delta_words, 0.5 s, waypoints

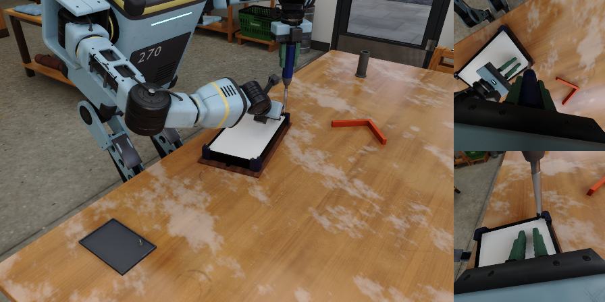R 142 596 1123, 34 63 69, 90 0 -44, 16. L 187 428 1152, 0 100 -1, 96 0 28, 30. Base. Camera 645, 0 55 84, 100 0 0

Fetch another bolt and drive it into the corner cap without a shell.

R left 1 down 4 tipaway 0 L down 4 tipaway 0 close 30 B500501500
